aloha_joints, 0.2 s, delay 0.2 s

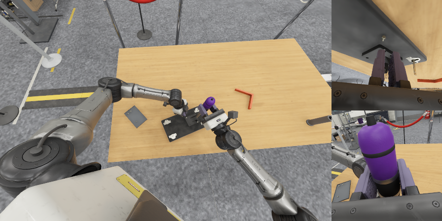R joints 45 40 -72 118 -24 -11 -102, 480 -2 1050, 50 87 3, 87 -50 0, 36. L joints 52 34 -81 96 66 -57 -27, 485 77 824, 7 -41 -91, 100 9 4, 11. Torso joints 393. Base. Head 34 68. Camera 206 31 1516, 30 20 -93, 56 -83 0
[0.902, 0.591, -1.410, 1.672, 1.155, -1.001, -0.467, 0.11, 0.790, 0.697, -1.254, 2.053, -0.423, -0.194, -1.773, 0.39, 0.393, 0.000, 0.000, 0.000, 0.592, 1.195]

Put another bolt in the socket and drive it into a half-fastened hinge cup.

[0.881, 0.574, -1.425, 1.620, 1.194, -0.961, -0.506, 0.11, 0.790, 0.696, -1.253, 2.053, -0.423, -0.193, -1.773, 0.00, 0.393, 0.000, 0.000, 0.000, 0.592, 1.195]
